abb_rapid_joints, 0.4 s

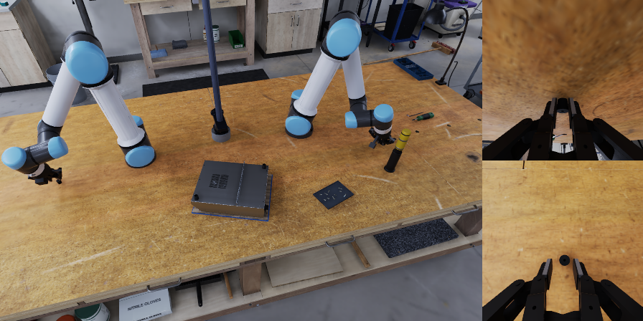R joints -79 8 134 136 119 103, 152 -788 55, -49 0 -87, 0 100 0, 32. L joints -61 16 142 175 115 55, 288 769 29, -26 43 -86, -87 -50 1, 17. Camera 1235 -185 999, -71 17 -69, 25 97 -2
T_ROB_R: MoveAbsJ [-78.7,8.2,133.8,135.8,118.6,102.7], vmax, fine, tool0;
T_ROB_R: g_MoveTo 31.9;
T_ROB_L: MoveAbsJ [-60.9,16.1,142.3,174.9,115.4,55.3], vmax, fine, tool0;
T_ROB_L: g_MoveTo 17.3;

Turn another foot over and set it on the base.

T_ROB_R: MoveAbsJ [-78.5,8.9,133.8,136.2,119.3,103.0], vmax, fine, tool0;
T_ROB_R: g_MoveTo 31.3;
T_ROB_L: g_MoveTo 11.5;
